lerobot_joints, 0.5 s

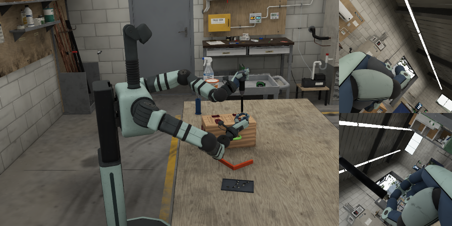R joints 66 29 66 80 -72 17 -19, 614 -62 247, 38 81 43, 85 -49 17, 0, tips 15 34 89, 16 45 91, 6 38 53, -8 36 47. L joints 105 -8 61 67 -45 92 -24, 649 -85 471, 87 -38 31, -30 -92 -26, 0, tips 33 -53 86, 17 -31 66, 5 -27 62, -7 -25 57. Torso joints 693. Base. Camera -135 -1635 892, 20 92 -34, 97 -23 -5
{"right_j1.pos": 66.4, "right_j2.pos": 28.8, "right_j3.pos": 66.3, "right_j4.pos": 80.4, "right_j5.pos": -72.5, "right_j6.pos": 16.5, "right_j7.pos": -18.6, "right_grip.pos": 0, "right_thumb_x.pos": 15.2, "right_thumb_y.pos": 33.5, "right_thumb_z.pos": 89.5, "right_index_x.pos": 15.8, "right_index_y.pos": 44.9, "right_index_z.pos": 91.0, "right_middle_x.pos": 5.6, "right_middle_y.pos": 38.1, "right_middle_z.pos": 52.5, "right_ring_x.pos": -8.4, "right_ring_y.pos": 35.8, "right_ring_z.pos": 47.2, "left_j1.pos": 104.7, "left_j2.pos": -8.0, "left_j3.pos": 61.5, "left_j4.pos": 67.0, "left_j5.pos": -44.6, "left_j6.pos": 92.2, "left_j7.pos": -23.6, "left_grip.pos": 0, "left_thumb_x.pos": 32.7, "left_thumb_y.pos": -52.8, "left_thumb_z.pos": 86.5, "left_index_x.pos": 16.7, "left_index_y.pos": -30.5, "left_index_z.pos": 66.0, "left_middle_x.pos": 4.6, "left_middle_y.pos": -26.9, "left_middle_z.pos": 62.2, "left_ring_x.pos": -7.4, "left_ring_y.pos": -24.6, "left_ring_z.pos": 57.2, "t1.pos": 692.7, "forward.pos": 0.0, "left.pos": 0.0, "turn_left.pos": 0.0}

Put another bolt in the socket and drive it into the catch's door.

{"right_j1.pos": 66.8, "right_j2.pos": 28.7, "right_j3.pos": 66.3, "right_j4.pos": 80.4, "right_j5.pos": -71.9, "right_j6.pos": 16.9, "right_j7.pos": -18.4, "right_grip.pos": 0, "right_thumb_x.pos": 16.1, "right_thumb_y.pos": 39.5, "right_thumb_z.pos": 86.2, "right_index_x.pos": 17.2, "right_index_y.pos": 39.5, "right_index_z.pos": 87.5, "right_middle_x.pos": 5.6, "right_middle_y.pos": 38.1, "right_middle_z.pos": 52.5, "right_ring_x.pos": -8.4, "right_ring_y.pos": 35.9, "right_ring_z.pos": 47.2, "left_j1.pos": 104.7, "left_j2.pos": -7.9, "left_j3.pos": 61.7, "left_j4.pos": 67.2, "left_j5.pos": -44.5, "left_j6.pos": 92.1, "left_j7.pos": -23.8, "left_grip.pos": 0, "left_thumb_x.pos": 28.3, "left_thumb_y.pos": -63.5, "left_thumb_z.pos": 79.9, "left_index_x.pos": 17.5, "left_index_y.pos": -36.5, "left_index_z.pos": 42.5, "left_middle_x.pos": 4.9, "left_middle_y.pos": -37.9, "left_middle_z.pos": 44.3, "left_ring_x.pos": -6.4, "left_ring_y.pos": -36.6, "left_ring_z.pos": 40.2, "t1.pos": 692.8, "forward.pos": -0.1, "left.pos": 0.2, "turn_left.pos": 0.0}
